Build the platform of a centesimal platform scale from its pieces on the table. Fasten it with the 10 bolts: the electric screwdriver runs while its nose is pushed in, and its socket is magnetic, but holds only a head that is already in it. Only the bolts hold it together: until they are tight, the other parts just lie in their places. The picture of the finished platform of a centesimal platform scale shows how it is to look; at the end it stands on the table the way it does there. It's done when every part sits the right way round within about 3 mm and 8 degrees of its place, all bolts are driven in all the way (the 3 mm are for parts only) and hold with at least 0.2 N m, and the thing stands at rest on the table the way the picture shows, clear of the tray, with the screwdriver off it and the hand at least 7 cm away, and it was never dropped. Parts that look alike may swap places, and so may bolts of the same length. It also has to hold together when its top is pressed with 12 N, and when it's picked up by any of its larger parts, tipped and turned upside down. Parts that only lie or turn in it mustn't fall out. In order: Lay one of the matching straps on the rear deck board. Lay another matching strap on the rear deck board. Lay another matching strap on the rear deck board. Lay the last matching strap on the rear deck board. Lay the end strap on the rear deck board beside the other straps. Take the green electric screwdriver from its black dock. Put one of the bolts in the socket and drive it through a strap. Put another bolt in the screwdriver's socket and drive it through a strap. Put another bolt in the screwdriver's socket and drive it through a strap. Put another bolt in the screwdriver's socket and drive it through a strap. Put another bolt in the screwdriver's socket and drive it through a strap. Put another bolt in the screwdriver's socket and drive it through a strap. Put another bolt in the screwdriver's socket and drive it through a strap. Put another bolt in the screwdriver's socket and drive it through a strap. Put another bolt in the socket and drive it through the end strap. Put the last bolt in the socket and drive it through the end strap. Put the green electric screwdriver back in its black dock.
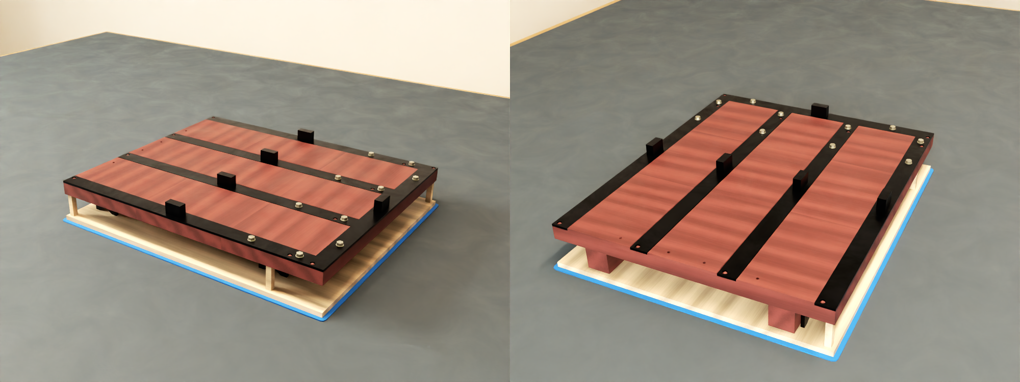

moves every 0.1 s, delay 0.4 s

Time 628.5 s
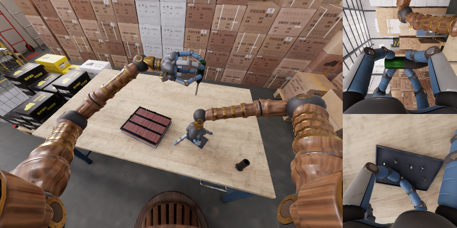C551 R541709360500600500530500405009t500486662i644500659m500514661r354500657e627588329 L532578381598501483487571430043t500533677i532501677m499470677r470499677e389613329 E500550

Rt500503502m500497502 Lt497478488
Rt500500501m500499501 Lt497478488
Rt500500499i501500499m500499499r503500502 Lt497478488
Ri499500501r505500504 Lt497478488
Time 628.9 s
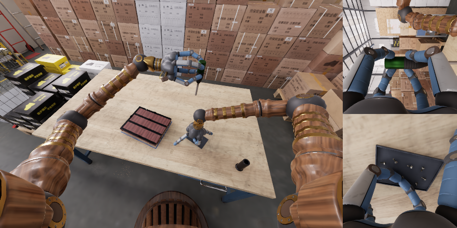C551 R541709360500600500530500405000t500492661i643500660m500509661r354500657e627588329 L532578381598501483487571430043t500533677i532501677m499470677r470499677e389613329 E500550

R500500499i498500501r507500505 Lt497478488
R500497499t500500501i498500501r506500505 Lt497478488
R500494499i499500501r505500504 Lt497478488
R500492499i495500504r504500503 Lt497478488
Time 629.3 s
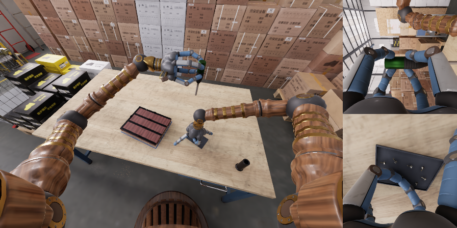C551 R541709360500600500530500405000t500493661i642500661m500508661r356500659e627588329 L532578381598501483487571430043t500533677i532501677m499470677r470499677e389613329 E500550

R500491499r504500503 Lt497478488
R500490499i498500501 Lt497478488
R500493499i499500501 Lt497478488
Ri498500501 Lt497478488
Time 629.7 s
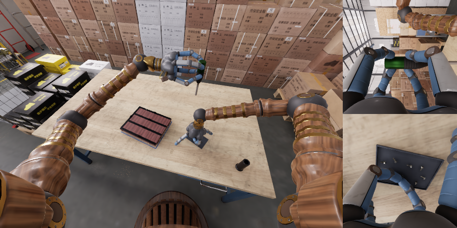C551 R541708360500600500530500405000t500492662i641500662m500508662r363500664e627587328 L532578381598501482487571430043t500533677i532501677m499470677r470499677e389613328 E500550

Lt497478488
Ri499500500 Lt497478488
Ri500499500 Lt497478488
Lt497478488
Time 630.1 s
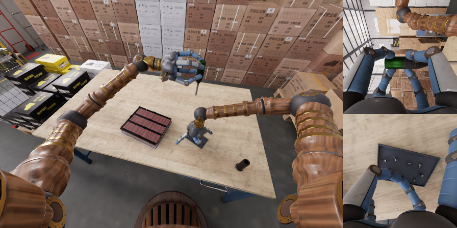C551 R541705360500600500530500405000t500492662i637500665m500508661r366500667e628585328 L532578381598501483487571430043t500533677i532501677m499470677r470499677e389613328 E500550

Lt497478488
Ri500501500 Lt497478488
Lt497478488
Lt497478488
Lt497478488
Lt497478488
Rt500501499 Lt497478488
Lt497478488
Lt497478488
Lt497478488
Lt497478488
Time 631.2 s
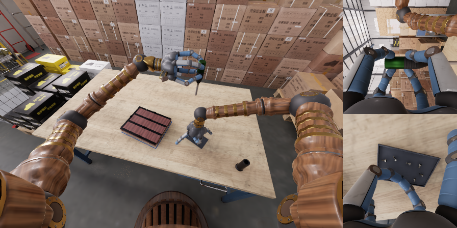C551 R541705360500600500530500405000t500492662i634500667m500508661r366500667e628585328 L532578381598501483487571430043t500533677i532501677m499470677r470499677e389613328 E500550

Lt497478488
Lt497478488
Lt497478488
Lt497478488
Lt497478488
Lt497478488
Lt497478488
Lt497478488
Lt497478488
Lt497478488
Lt497478488
Lt497478488
Lt497478488
Lt497478488
Lt497478488
Lt497478488
Lt497478488
Lt497478488
Lt497478488
R500491499 L502498498t497478488
R500480500500502501500 L504498497t497478488
R501472502501511505500 L504499497t497478488
R501468502502521510500 Lt497478488
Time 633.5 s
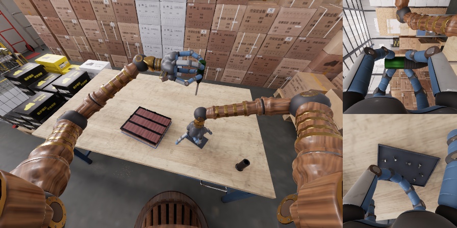C551 R541705360500600500530500405000t500493662i634500667m500508662r366500667e628585328 L532578381598501483487571430043t500533677i532501677m499470677r470499677e389613328 E500550

R501470503502527513500e530503471 Lt497478488
R501476503501530514500 Lt497478488
R501481504499531516500 Lt497478488
R502484504498530517500 Lt497478488
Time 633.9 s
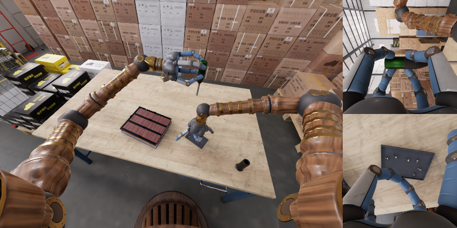C551 R542696361495600502518503402000t500493662i634500667m500508662r366500667e632582326 L534578381598501482487571430043t500533677i532501677m499470677r470499677e390613329 E500550

R502485503496529517500e522522464 L499498499t497478488
R501485503495528517500t500500501 Lt497478488
R500486504493528517500 Lt497478488
R500487504492527518500 Lt497478488
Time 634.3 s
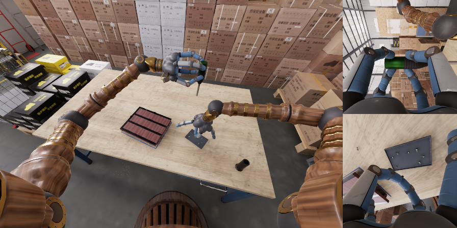C551 R541686363475597509472502404000t500493662i634500667m500508662r366500667e645587311 L534579381598501483487571430043t500533677i532501677m499470677r470499677e390614329 E500550

R500487504491526519500t500501499 Lt497478488
R500487503490525519500 Lt497478488
R500487503488524520500 Lt497478488
R501487503487523520500 Lt497478488
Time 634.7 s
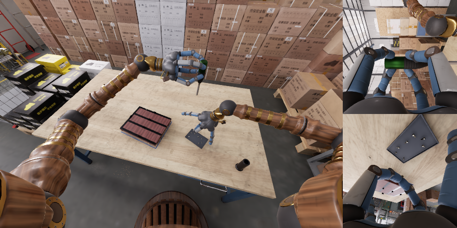C551 R541679365456589515436481426000t500492663i634500667m500508662r366500667e654596295 L534578381598501483487571430043t500533677i532501677m499470677r470499677e390613329 E500550

R501487504486522520500m500498499e497525473 Lt497478488
R499487504485521521500 Lt497478488
R500488504483520521500 Lt497478488i468481480
R500489504482519522500 Lt497478488
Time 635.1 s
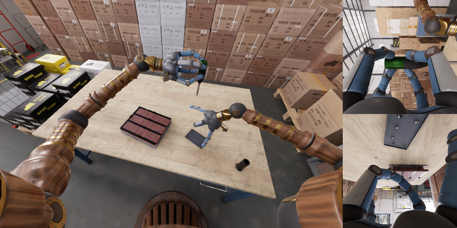C551 R541673368439576521424449460000t500493662i634500667m500508662r366500667e656610279 L534578381598501483487571430043t500533677i532501677m499470677r470499677e390613329 E500550

R500488504482517522500e489526482 Lt497478488
R500488504481515522500 Lt497478488
R499487504480514523500 Lt497478488
R499487504480513523500e486523488 Lt497478488
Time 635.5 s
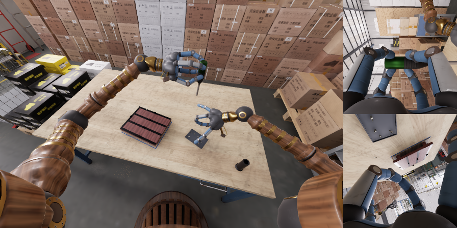C551 R541667370425560526438422501000t500492662i634500667m500508662r366500667e655621267 L534578381598501483487571430043t500533677i532501677m499470677r470499677e390613329 E500550

R499488503479511523500 Lt497478488
R499489504478510523500 Lt497478488
R498488504478508523500 Lt497478488
R499488504478507523500e484518497 Lt497478488
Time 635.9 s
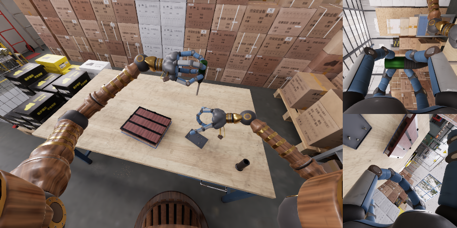C551 R541661372414541530472412538000t500492662i634500667m500508662r366500667e650632259 L534578381598501483487571430043t500533677i532501677m499470677r470499677e390613329 E500550

R499488504477505524500 Lt497478488
R499488504477503524500e484516501 Lt497478488
R499488504478501523500 Lt497478488
R499488504478500523500 Lt497478488
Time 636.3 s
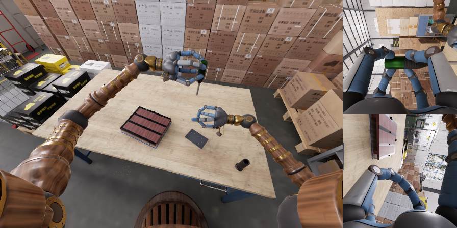C551 R541655375407517533513432572000t500492662i634500667m500508662r366500667e642642254 L534578381598501483487571430043t500533677i532501677m499470677r470499677e390613329 E500550

R499489503480499521500e488511504 Lt497478489
R499490502484499517500 Lt497478489
R499492502487498513500 Lt497478488
R499494501490498510500e488509504 Lt497478488
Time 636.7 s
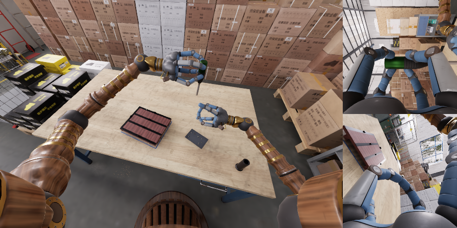C551 R541649377406498533531465588000t500492662i634500667m500508662r366500667e638647254 L534578381598501483487571430043t500533677i532501677m499470677r470499677e390613329 E500550

R499496500494499507500 Lt497478488
Lt497478488
Lt497478488
Lt497478488
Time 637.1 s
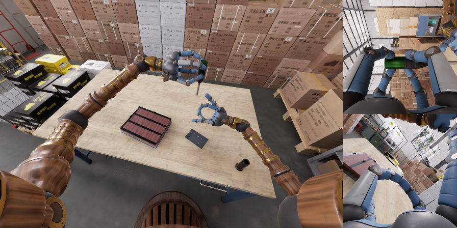C551 R541645378407484533534496594000t500493662i634500667m500508662r366500667e634650254 L534578381598501483487571430043t500533677i532501677m499470677r470499677e390613329 E500550

Lt497478488
Rt500501500 Lt497478488
Rt500500501 Lt497478488
Lt497478488
Rt500501499 Lt497478488
